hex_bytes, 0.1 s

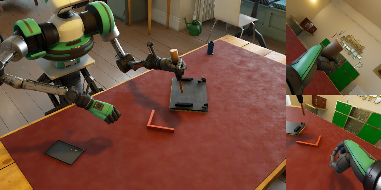R -128 849 1018, 35 90 26, 86 -20 -46, 0, tips 18 39 106, 19 52 108, 7 43 70, -10 41 62, -22 40 56. L 158 650 1117, 13 -10 -99, -96 23 -15, 0, tips 14 -49 121, 23 -43 123, 5 -46 123, -9 -33 64, -21 -36 65. Base. Camera 1720, 0 58 82, 100 0 0

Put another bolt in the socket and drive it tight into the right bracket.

85782B81278E894879FFF8008008008008008008008008008008008008008008008C08A285D7CF7E57BDFFF800800800800800800800800800800800800800800800800800800
